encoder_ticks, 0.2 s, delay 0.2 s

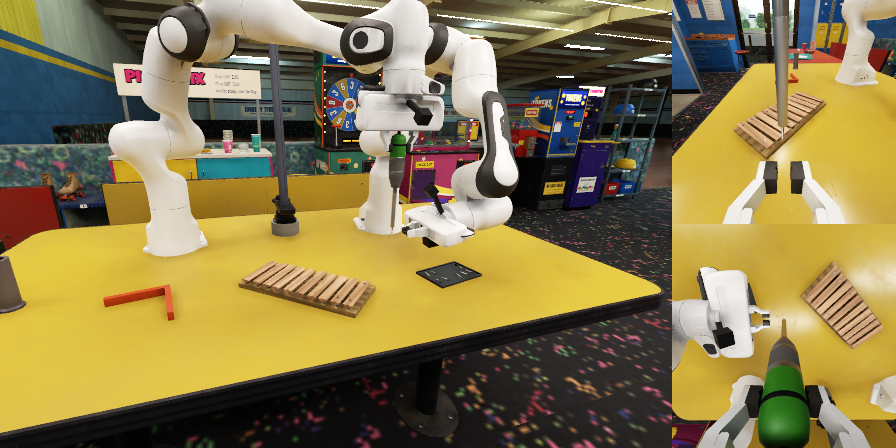R joints 35 26 24 83 -10 74 60, 459 195 342, -2 0 -100, 0 -100 0, 36. L joints -36 25 25 141 70 77 18, 457 241 132, -3 -99 -15, -100 3 0, 11. Camera 1155 -174 401, -91 29 -30, 30 95 1
2446,2349,2325,2990,1934,2887,2730,36,1638,2334,2329,3656,2842,2919,2258,11

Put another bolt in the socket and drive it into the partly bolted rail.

2414,2308,2322,3059,1949,2856,2702,0,1693,2289,2286,3602,2600,2857,2337,11
